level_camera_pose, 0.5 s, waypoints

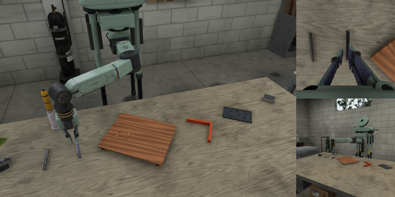R -344 713 690, 0 100 0, 92 0 38, 14. Base. Camera 779, -1 58 81, 100 1 0
R414678423500600500592500538014 B500500500

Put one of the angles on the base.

R415689422500600500593500538015
